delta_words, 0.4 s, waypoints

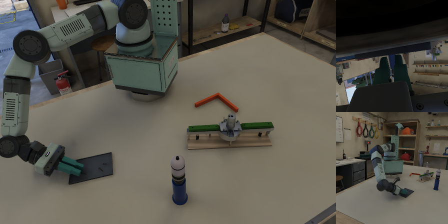R -349 642 427, 89 41 -19, 20 0 98, 11. Camera 670, -5 68 73, 100 7 0

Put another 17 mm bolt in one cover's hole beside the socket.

R down 9
